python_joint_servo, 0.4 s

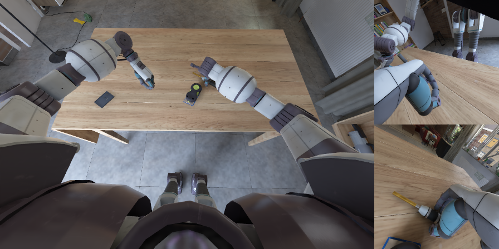R joints 53 27 -63 87 11 -85 86, 732 -125 783, 0 0 -100, 84 -55 0, 48, tips 22 24 154, 29 92 155, 6 92 155. L joints 59 47 -60 80 102 -89 -88, 597 276 856, -13 4 -99, 43 90 -2, 0, tips 25 -49 132, 28 -65 135, 9 -56 78. Torso joints 550. Base. Camera 109 3 1503, 36 2 -93, 6 -100 0
right.servo_j([0.921, 0.474, -1.102, 1.526, 0.199, -1.486, 1.505])
right.gripper.move(0.048)
right.move_thumb(0.022, 0.024, 0.154)
right.move_index(0.029, 0.092, 0.155)
right.move_middle(0.006, 0.092, 0.155)
left.servo_j([1.033, 0.814, -1.046, 1.403, 1.773, -1.553, -1.533])
left.gripper.move(0.000)
left.move_thumb(0.025, -0.049, 0.132)
left.move_index(0.028, -0.065, 0.135)
left.move_middle(0.009, -0.056, 0.078)
torso.move(0.550)
base.move(0.000, 0.000, 0.000)

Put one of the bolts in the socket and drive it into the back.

right.gripper.move(0.033)
right.move_thumb(0.022, 0.032, 0.154)
right.move_index(0.029, 0.084, 0.155)
right.move_middle(0.006, 0.085, 0.155)
left.move_thumb(0.025, -0.052, 0.131)
left.move_index(0.029, -0.063, 0.133)
